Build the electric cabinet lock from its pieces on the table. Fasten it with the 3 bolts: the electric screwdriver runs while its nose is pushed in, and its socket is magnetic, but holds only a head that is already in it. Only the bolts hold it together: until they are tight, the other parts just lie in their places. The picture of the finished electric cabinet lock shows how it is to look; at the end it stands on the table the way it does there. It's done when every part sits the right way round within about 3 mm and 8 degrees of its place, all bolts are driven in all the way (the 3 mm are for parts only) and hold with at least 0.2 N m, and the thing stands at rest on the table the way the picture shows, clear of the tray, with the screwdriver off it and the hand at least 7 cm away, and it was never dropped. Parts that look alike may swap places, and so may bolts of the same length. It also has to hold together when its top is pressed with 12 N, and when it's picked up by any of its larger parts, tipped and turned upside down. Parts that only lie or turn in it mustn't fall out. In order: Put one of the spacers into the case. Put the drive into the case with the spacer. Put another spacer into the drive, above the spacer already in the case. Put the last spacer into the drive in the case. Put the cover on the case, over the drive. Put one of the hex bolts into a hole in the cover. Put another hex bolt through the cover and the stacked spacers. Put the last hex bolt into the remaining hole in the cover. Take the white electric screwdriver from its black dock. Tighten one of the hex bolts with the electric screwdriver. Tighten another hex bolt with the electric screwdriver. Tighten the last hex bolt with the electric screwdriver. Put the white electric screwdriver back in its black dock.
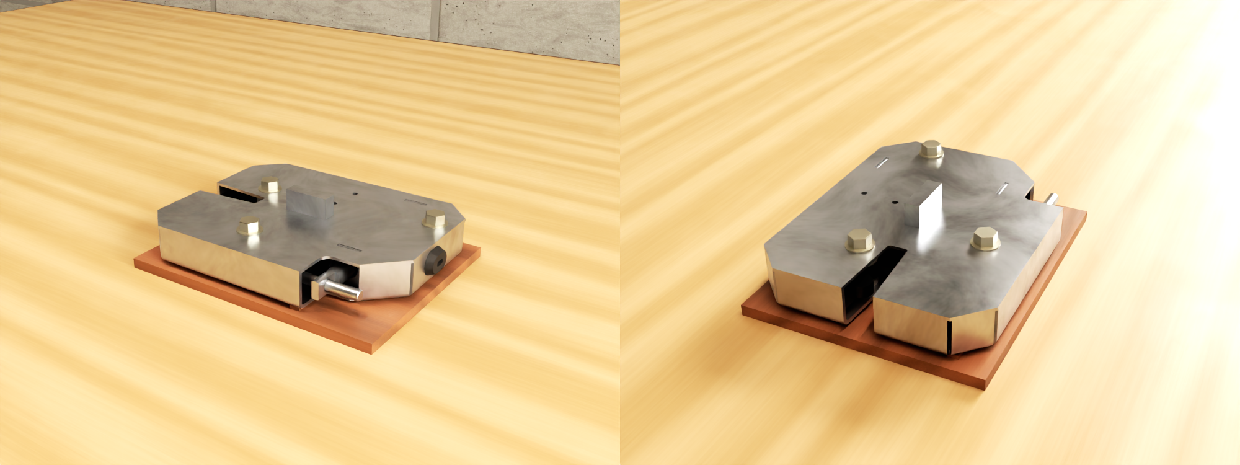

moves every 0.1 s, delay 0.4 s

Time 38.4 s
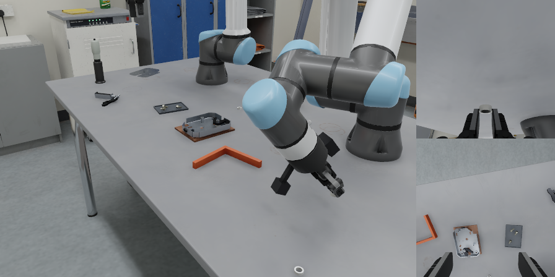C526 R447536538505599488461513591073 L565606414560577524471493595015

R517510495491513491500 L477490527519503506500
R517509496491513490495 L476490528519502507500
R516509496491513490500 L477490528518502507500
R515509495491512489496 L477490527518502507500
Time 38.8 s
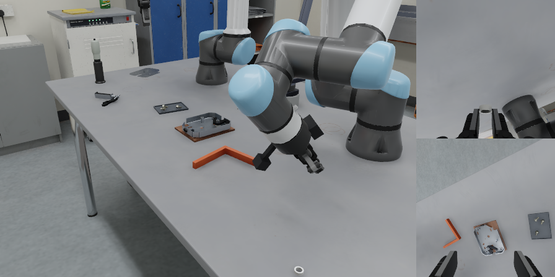C526 R455540535511595472484530594064 L556599425556573540477468592015

R516510495491512488500 L477492528518502508500
R516510495492512488496 L477491528518501508500
R516509495492511488500 L478490527518501508500
R516509495492511487495 L478490527518501509500
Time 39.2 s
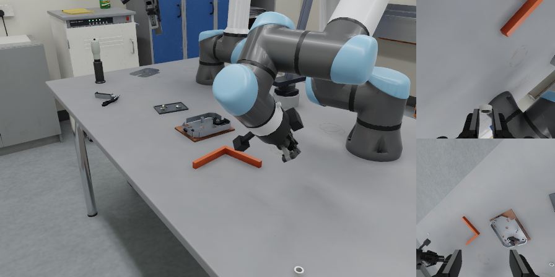C526 R462544533518588457508543590054 L547594437551566555486443581015

R517510495492511487500 L477490526517500509500
R518510495492510486496 L476490527517500509500
R517510495493509486500 L476491527517500509500
R516510495493509486496 L476490528517500510500
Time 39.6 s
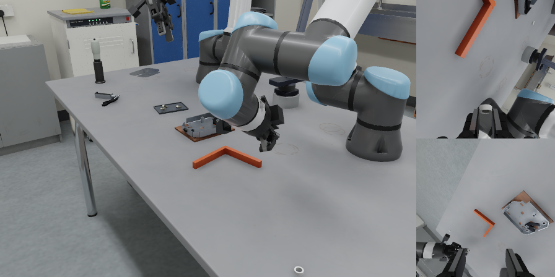C526 R469548530524579443531549581045 L537590449546555569496423564015

R517510495493509485500 L476490529518499510500
R517510493493508484495 L477491529517499510500
R517512489493508484500 L478491528517499510500
R518514485494506487500 L478490527516498510500
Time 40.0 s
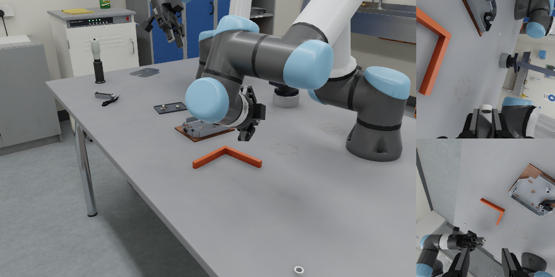C526 R477553528529566431554549569036 L527585461540543581508410543015

R517515482496504491500 L478489527516498510500
R514514479497502494500 L479489527517497510500
R512515477 L478490527517497510500
R510513478499500499503 L477491527516497510500
